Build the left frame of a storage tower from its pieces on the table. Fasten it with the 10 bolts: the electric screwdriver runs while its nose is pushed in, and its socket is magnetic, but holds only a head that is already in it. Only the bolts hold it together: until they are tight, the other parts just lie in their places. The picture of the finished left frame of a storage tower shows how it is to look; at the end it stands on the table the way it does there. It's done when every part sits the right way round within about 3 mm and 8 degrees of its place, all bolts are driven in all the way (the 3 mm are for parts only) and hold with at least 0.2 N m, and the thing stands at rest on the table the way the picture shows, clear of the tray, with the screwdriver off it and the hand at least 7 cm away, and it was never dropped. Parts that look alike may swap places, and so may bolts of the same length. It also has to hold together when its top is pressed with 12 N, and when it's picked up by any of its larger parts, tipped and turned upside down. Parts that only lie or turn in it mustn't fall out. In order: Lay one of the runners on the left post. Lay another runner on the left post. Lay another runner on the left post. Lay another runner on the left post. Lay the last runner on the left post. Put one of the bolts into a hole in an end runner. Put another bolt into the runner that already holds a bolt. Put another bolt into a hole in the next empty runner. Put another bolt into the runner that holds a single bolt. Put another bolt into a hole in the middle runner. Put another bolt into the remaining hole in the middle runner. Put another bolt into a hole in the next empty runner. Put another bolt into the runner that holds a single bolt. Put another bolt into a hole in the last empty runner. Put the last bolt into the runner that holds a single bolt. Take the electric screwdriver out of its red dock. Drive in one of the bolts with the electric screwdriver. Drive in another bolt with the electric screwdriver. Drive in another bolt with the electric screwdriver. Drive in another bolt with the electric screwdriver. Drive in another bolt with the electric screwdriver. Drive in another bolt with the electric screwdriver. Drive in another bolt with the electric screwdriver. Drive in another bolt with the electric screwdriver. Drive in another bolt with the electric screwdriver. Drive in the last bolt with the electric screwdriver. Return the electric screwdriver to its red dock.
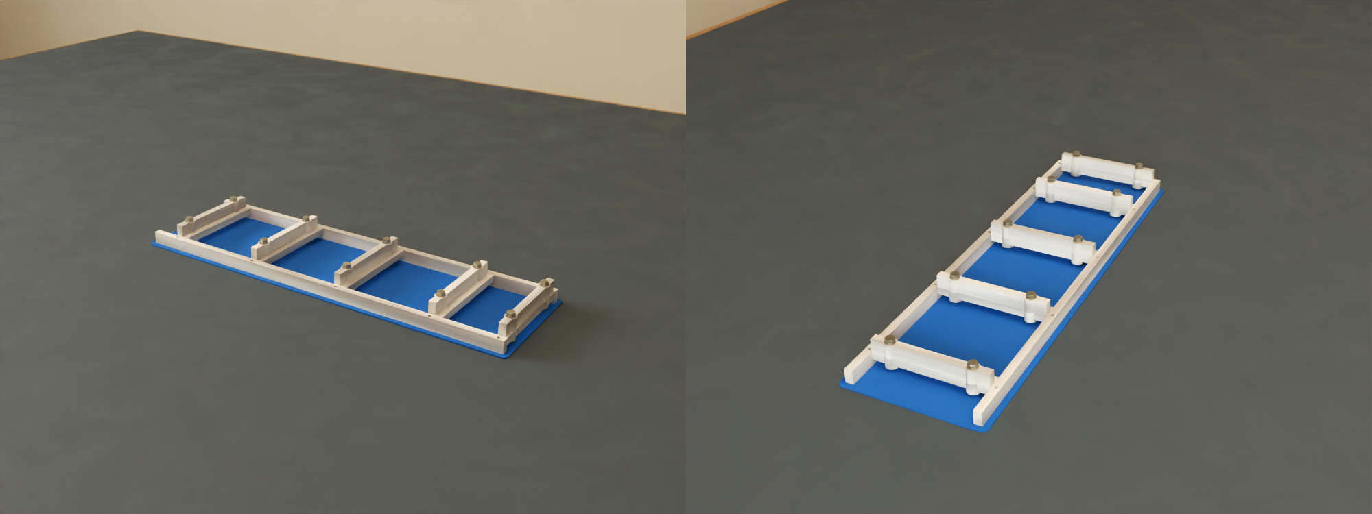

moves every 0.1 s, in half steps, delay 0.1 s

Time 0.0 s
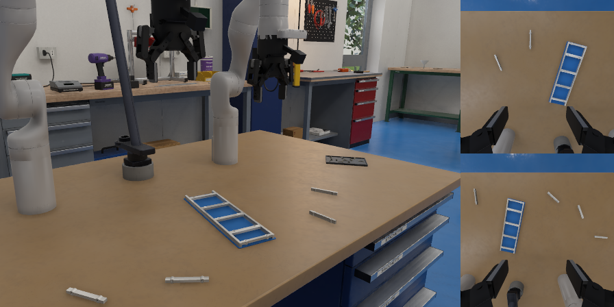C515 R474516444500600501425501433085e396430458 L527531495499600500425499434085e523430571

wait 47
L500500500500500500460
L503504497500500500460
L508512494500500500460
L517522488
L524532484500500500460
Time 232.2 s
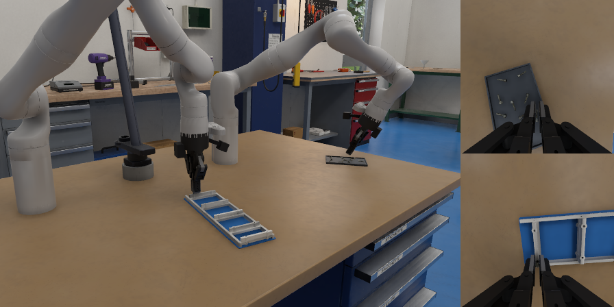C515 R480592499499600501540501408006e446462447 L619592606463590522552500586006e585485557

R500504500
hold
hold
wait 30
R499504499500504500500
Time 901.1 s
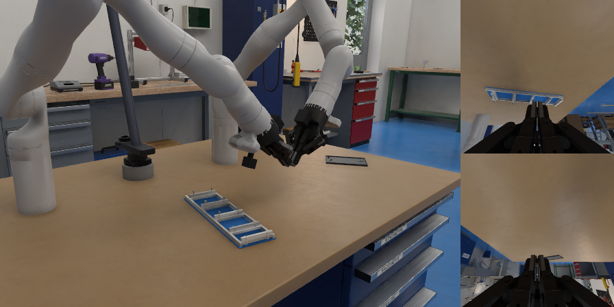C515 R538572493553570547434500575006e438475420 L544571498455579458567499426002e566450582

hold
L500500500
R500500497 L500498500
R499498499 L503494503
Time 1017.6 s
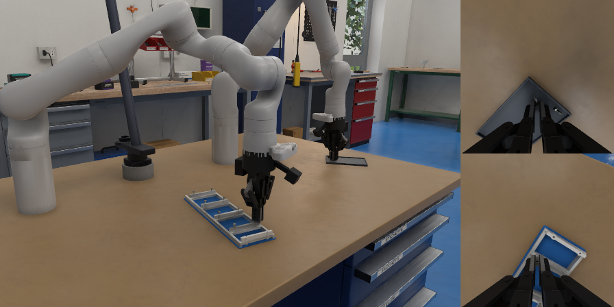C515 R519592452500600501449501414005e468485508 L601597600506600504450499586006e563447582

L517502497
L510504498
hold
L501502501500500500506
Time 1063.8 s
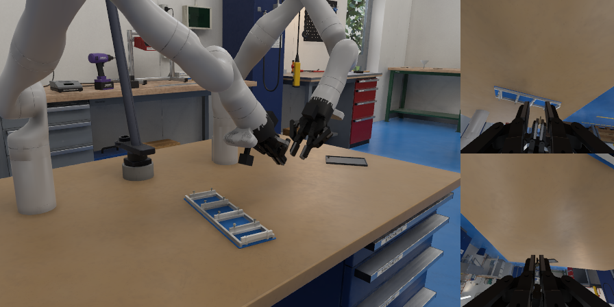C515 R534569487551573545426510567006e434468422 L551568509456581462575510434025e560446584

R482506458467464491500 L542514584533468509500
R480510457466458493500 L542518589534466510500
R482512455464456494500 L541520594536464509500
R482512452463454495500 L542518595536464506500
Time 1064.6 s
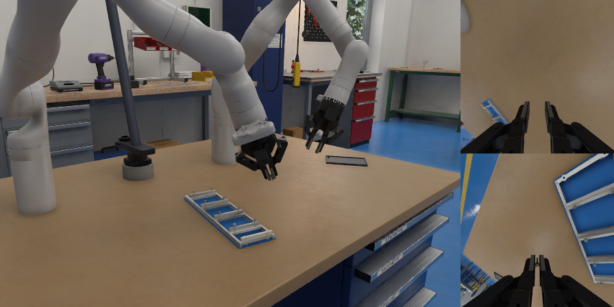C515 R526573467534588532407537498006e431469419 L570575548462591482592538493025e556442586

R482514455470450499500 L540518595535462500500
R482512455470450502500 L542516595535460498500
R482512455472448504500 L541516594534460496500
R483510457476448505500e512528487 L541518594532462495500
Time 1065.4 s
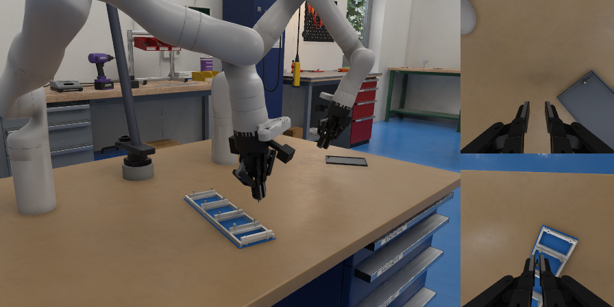C515 R519577448513598514439520423006e434478414 L588582588469595506577522561025e562447583

R482512458480448509500 L536524578527466492500
R485516464483454509500 L530528567522472491500
R488520469489460509500 L524526553518478492500
R488524475492468509500e514522500 L517526538513484495500
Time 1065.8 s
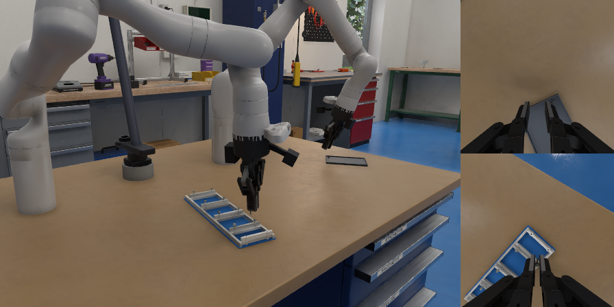C515 R515580439503600506470506405006e437487410 L596587604471595515560505579025e568452581

R492524479492476506500 L511524524508490497500
R495522487494484503500 L507520513506496497500
R497520494497492503500 L502516504
R498518496499496501500 L499508499
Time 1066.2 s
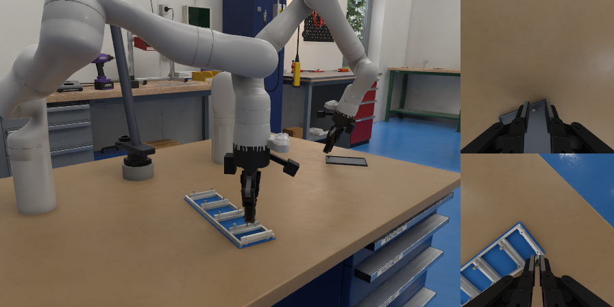C515 R514585436499600501486501401006e439491410 L598592608472594519555500584025e572456580

R500514500 L499504499
R501506501
hold
R500500500
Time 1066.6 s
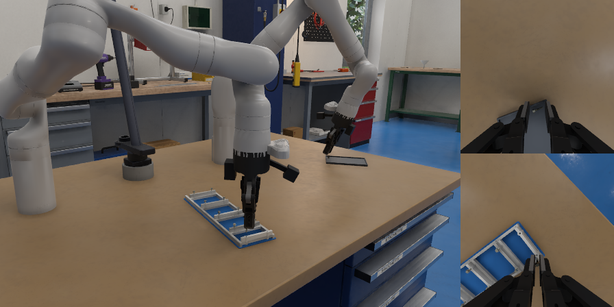C515 R514587436498600501487501401006e440492410 L598593608472594519555499583025e572457579

hold
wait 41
R500502500
R501506501
R500510503
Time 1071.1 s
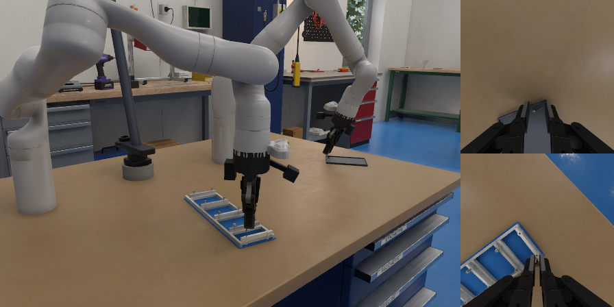C515 R514588436499600501487501401006e440492410 L598593608472594519555499583025e572457579

R499510501
R499510501
R499508499
R501508499
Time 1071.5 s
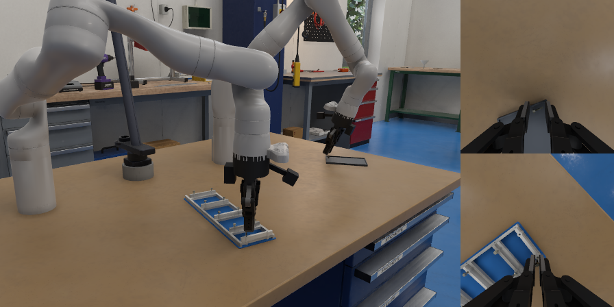C515 R513590436498600501487501401006e440493410 L598593608472594519555499583025e572457579

R501504499
R500504500
hold
hold
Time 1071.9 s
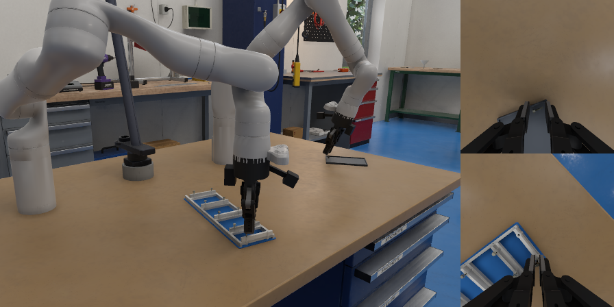C515 R514591436499600501487501401006e440494410 L598593608472594519555499583025e572457579

R500500500
hold
hold
hold
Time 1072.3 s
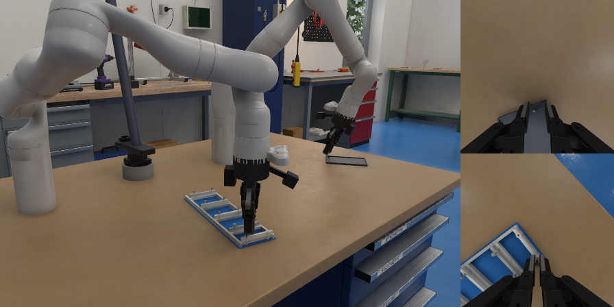C515 R513591436499600501487501401006e441494410 L598593608472594519555499583025e572457579

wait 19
R500504500
R499506499
R499508499
R499506499
R500506500
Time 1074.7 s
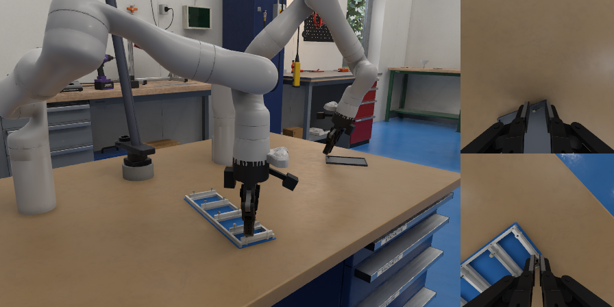C515 R513592436499600501487501401006e441494409 L598593608472594519555499583025e572457579

R500506500
hold
R500504500
hold
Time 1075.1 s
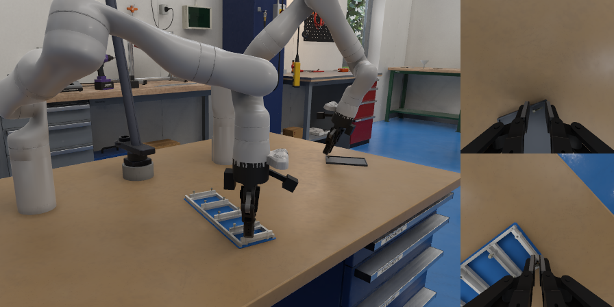C515 R513593436499600501487501401006e441495409 L598593608472594519555499583025e572457579

hold
hold
hold
hold
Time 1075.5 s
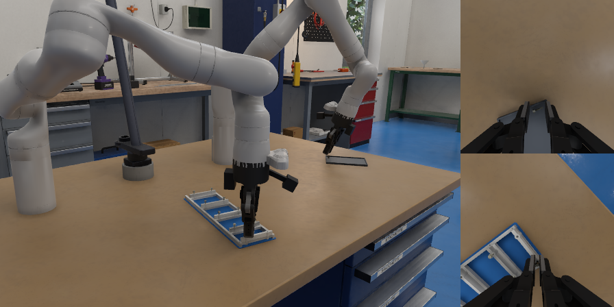C515 R513593436498600501487501401006e441495409 L598593608472594519555499583025e572457579

hold
hold
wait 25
R500504500500508500500
R500504500500520500500
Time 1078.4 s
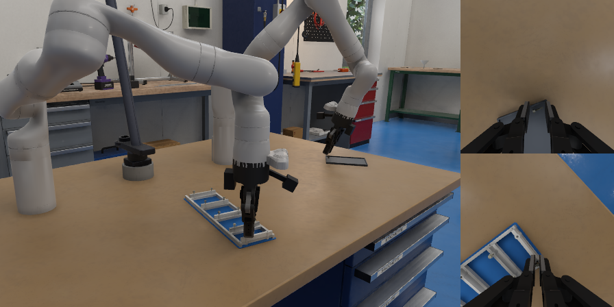C515 R513593436498600501487501401006e441495409 L598593608472594519555499583025e572457579

R499504499500536500500
R499504499500550500500e502460524
R497504497500560500500e507436542
R497504497500562500500e510432551
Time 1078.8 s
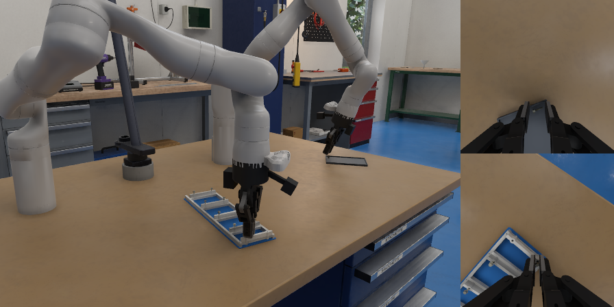C515 R513593435499600502463501407006e441491412 L598593608472594519555499583025e572457579

R497504497500560500500e509440552
R497504497497558500500e510454545
R497504497497558500500
R496504496500558500500
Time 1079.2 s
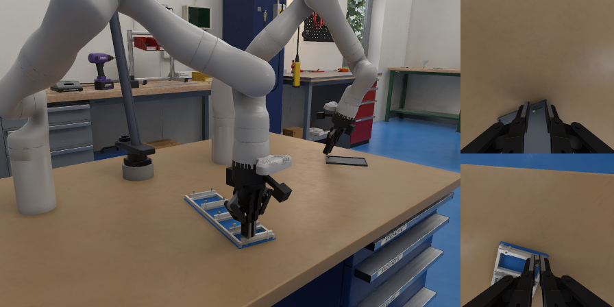C515 R513593434499600502426501433006e442478422 L598593608472594519555499583025e572457580

R496504496500558500500
R497502497499558501500
R497502497499560501500
R496504499500560500500
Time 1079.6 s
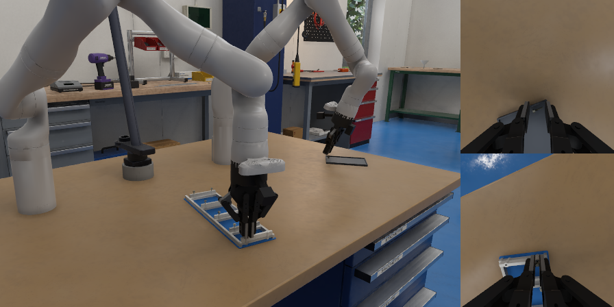C515 R512593434500600502404501470006e443475425 L598593608472594519555499583025e572457580

R496504499499558499500
R496504499497558500500
R496502499499560501500
R494504500500560500500
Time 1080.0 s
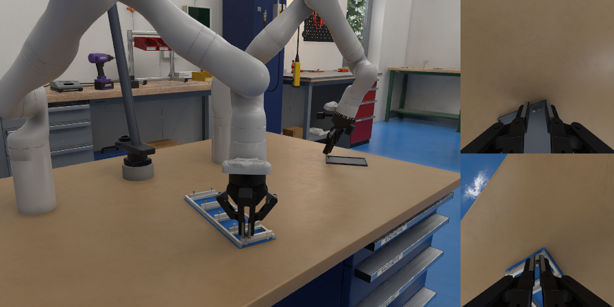C515 R510593433501600502401501514006e443471429 L598593608472594519555499583025e572457580

R494504500500560500500
R496504502499560501500
R494504503499560501500
R494504503500560500500
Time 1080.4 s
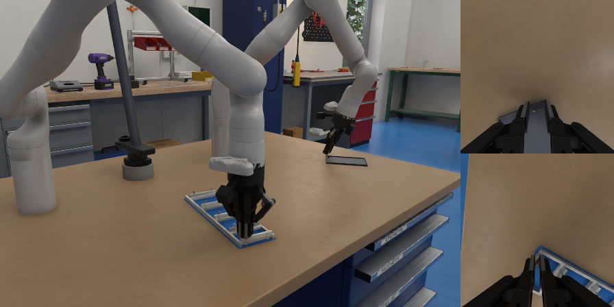C515 R509593434502600501417501556006e444469433 L598593608472594519555499583025e572457580

R494504503500562500500
R496504504499562501500
R496504504499560501500
R496504504500560500500
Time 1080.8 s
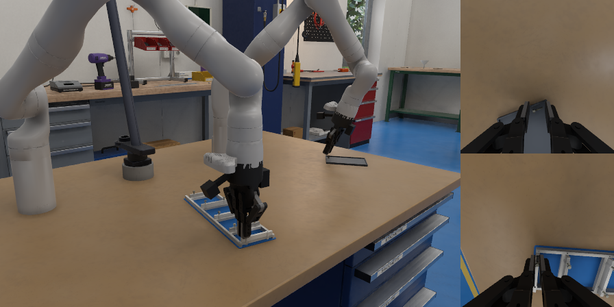C515 R508593435502600500451501587006e445466438 L598593608472594519555499583025e572457580

R496504504501560501500
R497504506500560503500
R497504506499560501500
R499504504499560501500
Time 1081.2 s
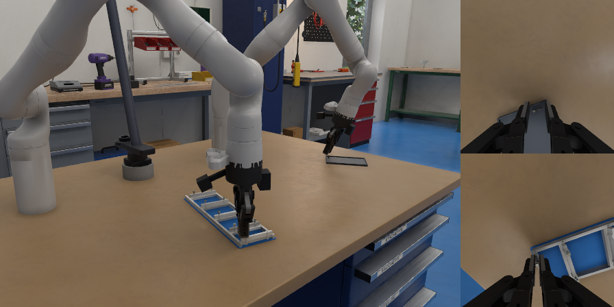C515 R508593436502600500494500600006e447464443 L598593608472594519555499583025e572457579

R500504506500560500500
R500504506500560500500
R502504504500560500500
R502504504501560501500
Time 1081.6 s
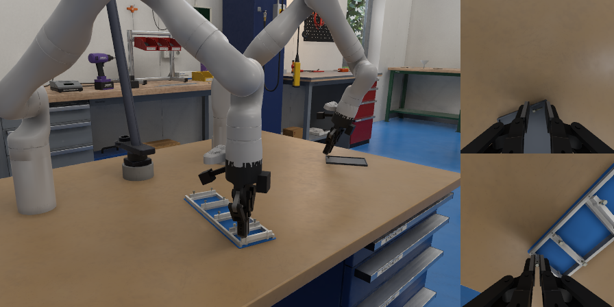C515 R508593437502600499538501592006e448463449 L598593608472594519555499583025e572457579

R503504503500560500500
R503504503500560500500
R503504503500560500500
R503504503500560500500
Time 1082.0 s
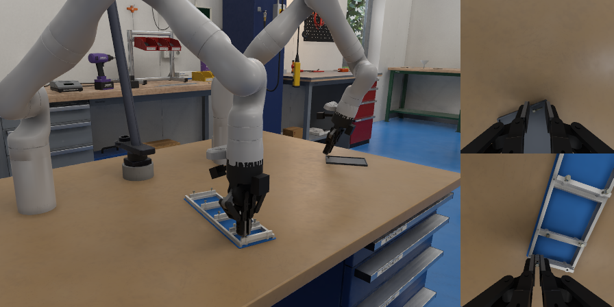C515 R509593438501600499575500567006e451462454 L598593608472594519555499583025e572457579

R503504503499560501500
R503504503499560501500
R503504503500560500500
R504504501499560499500
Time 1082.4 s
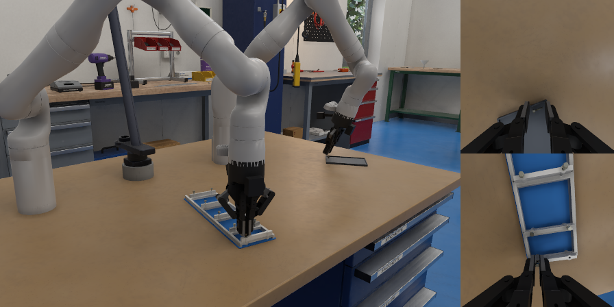C515 R510593439499600498596501527006e453463460 L598593608472594519555499583025e572457579

R503504500500560500500
R503504500500560500500
R503504500500560500500
R503504500499560501500
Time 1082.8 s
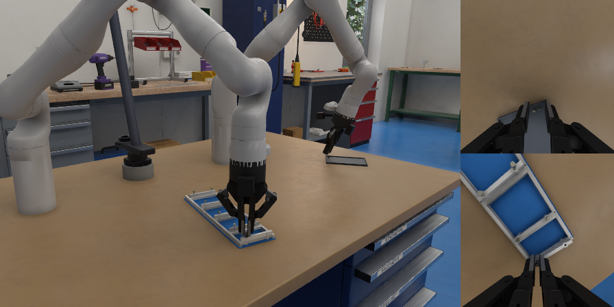C515 R511593439499600499598501482006e455464464 L598593608472594519555499583025e572457579

R503504500499560501500
R504504498500562500500
R503504497500562500500
R503504497500560500500
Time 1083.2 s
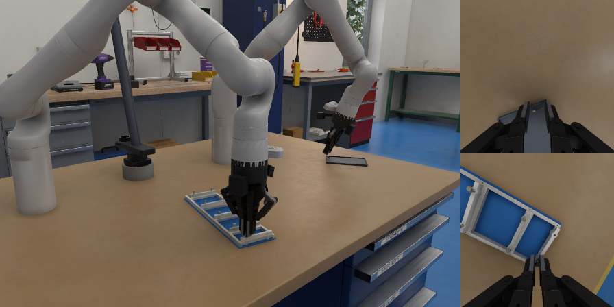C515 R512593438498600500580501441006e457465469 L598593608472594519555499583025e572457579

R501504499499560501500
R503504497499560501500
R503504497500560500500
R500504497499560499500
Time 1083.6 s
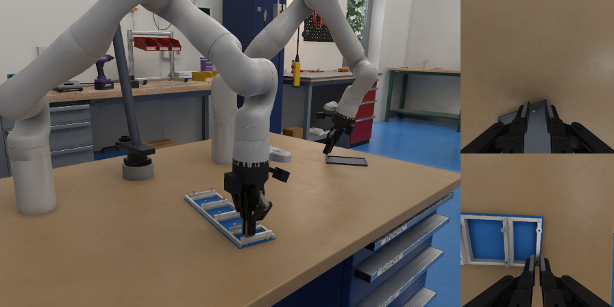C515 R513593437498600500546501411006e460468473 L598593608472594519555499583025e572457579

R500504497500560500500
R500504497500560500500
R500504497500560500500
R500502497500560500500
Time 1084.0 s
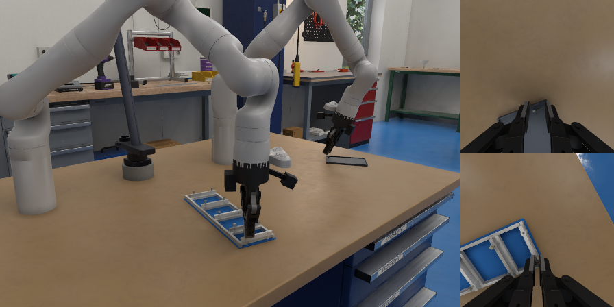C515 R513593436498600501503501400006e461469477 L598593608472594519555499583025e572457579

R500502497499560501500
R498502496499560501500
R499500499500556500500
R499500499500544500500
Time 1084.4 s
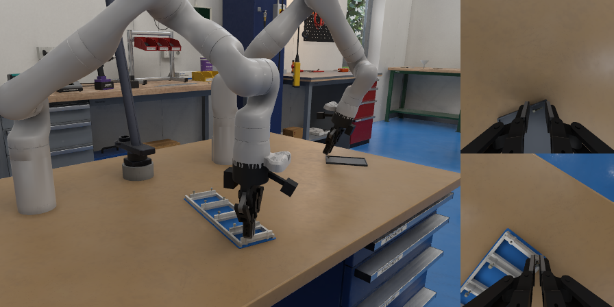C515 R513593435498600501459501409006e463472481 L598593608472594519555499583025e572457579

R499500499500528500500
R500500500500514500500
hold
hold
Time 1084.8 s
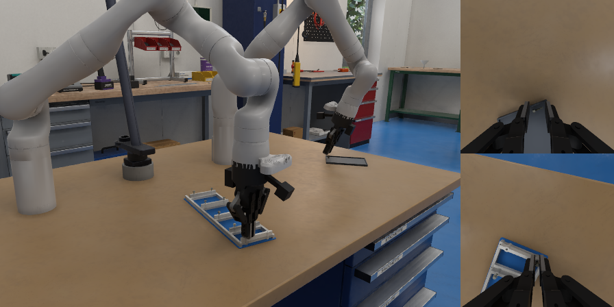C515 R513593434499600502439501421006e464473482 L598593608472594519555499583025e572457579

hold
hold
hold
hold
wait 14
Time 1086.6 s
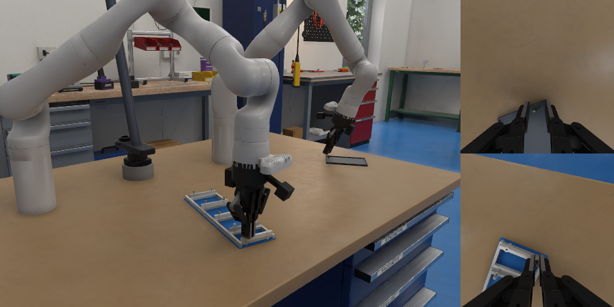C515 R513593434499600502439501421006e464473482 L598593608472594519555499583025e572457579

hold
hold
hold
hold
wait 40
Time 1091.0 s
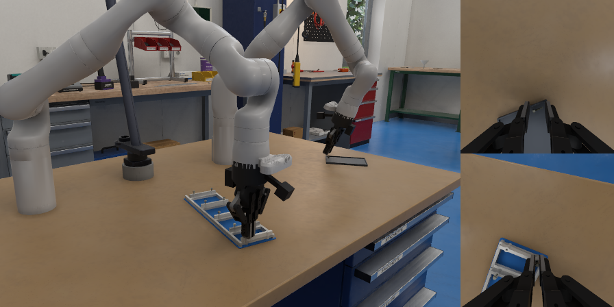C515 R513593434499600502439501421006e464473482 L598593608472594519555499583025e572457579

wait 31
L501502499
L503504500
L504508498500502500500
L504508498
L504510498500502500500
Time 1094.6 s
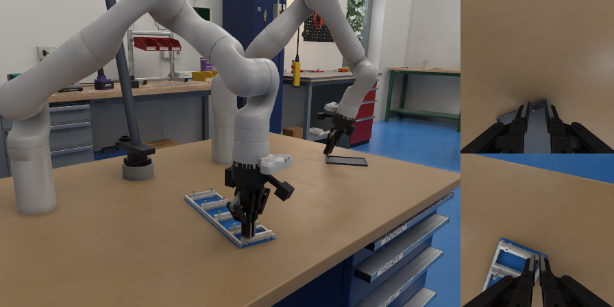C515 R513593434499600502439501421006e464473482 L598593608472594519556499583025e573457579

L504508498
L501508499
L499508499
L497508500
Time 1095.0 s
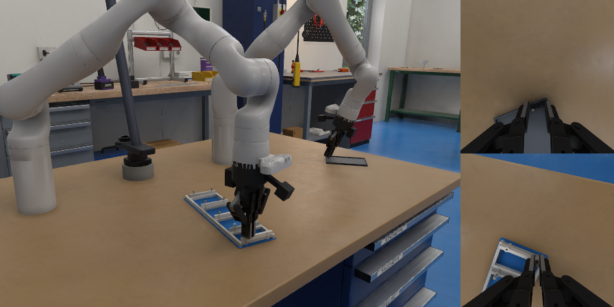C515 R513593434499600502439501421006e464473482 L599595608473594519556499583025e574459579

L497508500
L497510500
L500500500
hold
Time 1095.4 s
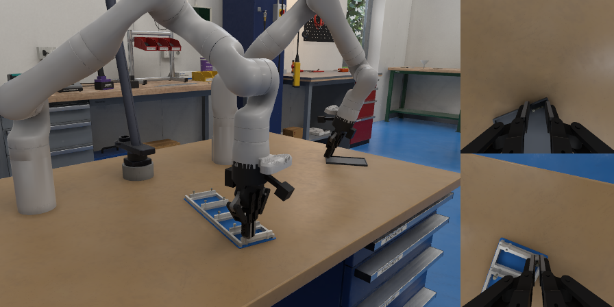C515 R513593434499600502439501421006e464473482 L599596608473594519556499583025e574459579

hold
L499500501
hold
hold
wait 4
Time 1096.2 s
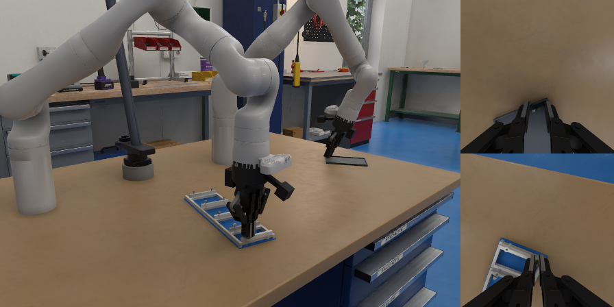C515 R513593434499600502439501421006e464473482 L599596608473594519556499583025e574459579

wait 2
L500498500
L499492501
L499486501
L496484502
L493486502
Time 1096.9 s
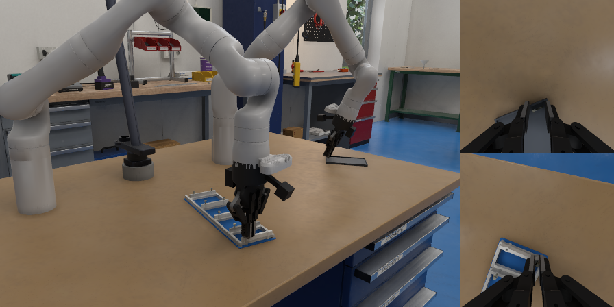C515 R513593434499600502439501421006e464473482 L598594608473594519556499583025e573458579

hold
hold
L500500500
hold
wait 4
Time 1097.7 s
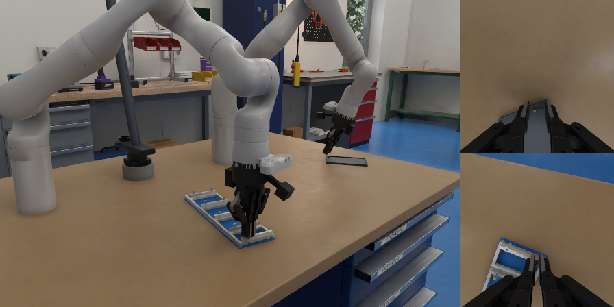C515 R513593434499600502439501421006e464473482 L597593608473594519556499583025e572456579

hold
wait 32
L503502500
L504506501
L506508500500498500500
